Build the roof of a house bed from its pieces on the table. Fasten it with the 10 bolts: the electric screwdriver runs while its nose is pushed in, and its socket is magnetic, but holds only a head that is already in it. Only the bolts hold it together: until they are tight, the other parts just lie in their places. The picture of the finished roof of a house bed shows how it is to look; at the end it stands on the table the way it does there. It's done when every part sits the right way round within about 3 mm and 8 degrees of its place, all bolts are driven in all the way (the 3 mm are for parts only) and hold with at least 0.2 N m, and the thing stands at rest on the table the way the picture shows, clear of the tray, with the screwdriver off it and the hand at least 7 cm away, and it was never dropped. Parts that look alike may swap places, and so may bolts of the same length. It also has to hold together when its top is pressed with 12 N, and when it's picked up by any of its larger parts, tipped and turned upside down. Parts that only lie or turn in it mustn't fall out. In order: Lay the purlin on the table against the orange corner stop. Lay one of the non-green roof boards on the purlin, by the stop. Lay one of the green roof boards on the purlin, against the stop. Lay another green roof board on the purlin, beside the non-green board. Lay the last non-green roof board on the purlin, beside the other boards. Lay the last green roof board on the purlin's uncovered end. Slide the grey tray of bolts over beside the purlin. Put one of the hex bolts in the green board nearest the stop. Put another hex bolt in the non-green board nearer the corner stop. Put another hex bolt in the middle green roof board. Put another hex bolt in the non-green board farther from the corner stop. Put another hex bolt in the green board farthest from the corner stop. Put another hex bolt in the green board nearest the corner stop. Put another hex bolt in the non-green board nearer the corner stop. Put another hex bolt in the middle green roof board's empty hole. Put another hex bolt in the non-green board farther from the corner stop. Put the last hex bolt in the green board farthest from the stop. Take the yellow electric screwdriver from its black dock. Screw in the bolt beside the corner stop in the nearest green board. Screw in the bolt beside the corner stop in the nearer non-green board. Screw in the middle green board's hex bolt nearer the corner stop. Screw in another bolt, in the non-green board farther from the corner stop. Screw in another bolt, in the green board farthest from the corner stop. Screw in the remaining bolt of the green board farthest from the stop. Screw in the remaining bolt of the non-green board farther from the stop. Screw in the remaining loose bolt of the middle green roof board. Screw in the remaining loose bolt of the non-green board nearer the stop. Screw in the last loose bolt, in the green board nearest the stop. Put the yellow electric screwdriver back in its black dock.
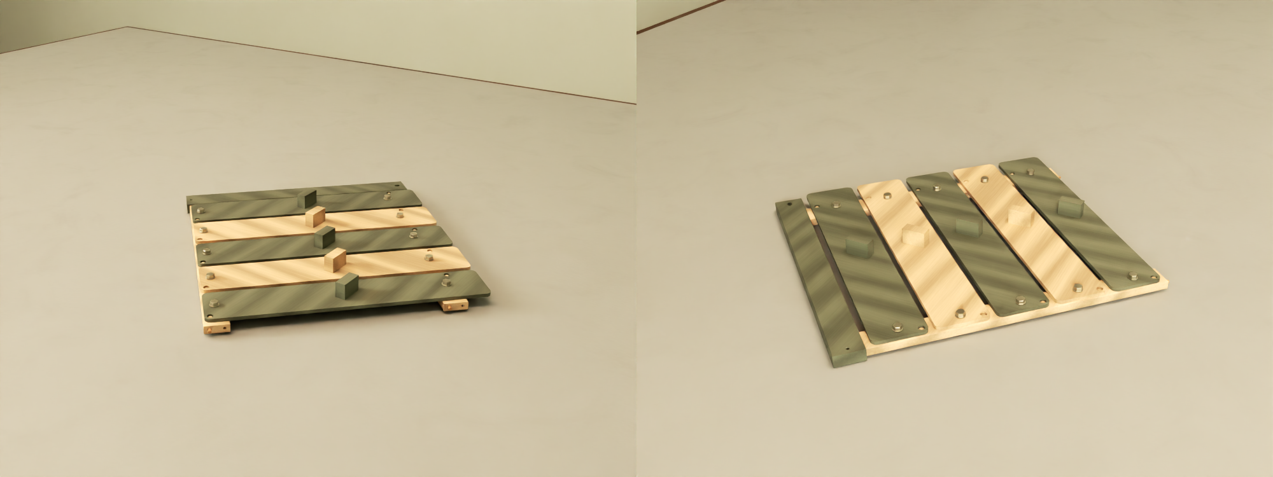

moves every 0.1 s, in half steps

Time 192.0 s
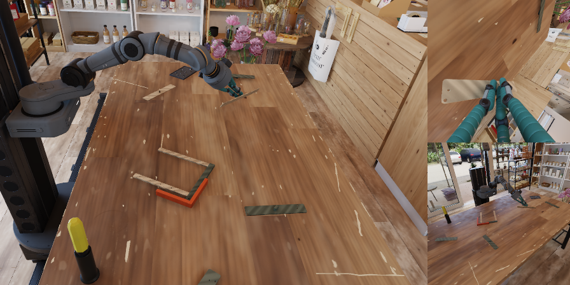C537 R536667561558570542466474590010e436612539

R468494438439464484500
R470494437439464485500e476476506
R470494437440462490500
R468492438439460493500
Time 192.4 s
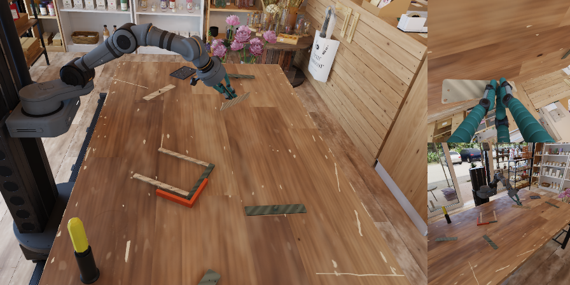C537 R529665547557579524441519578010e430606540

R467492436438460495500
R467490436439460497500
R468492438440460499500
R466498439442458502500
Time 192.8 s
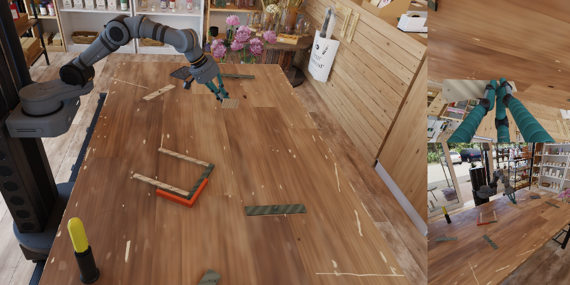C537 R521663533555583504423549541010e424599542

R466500441441458505500
R466502441440458508500
R466502441440458510500
R467500440441458514500
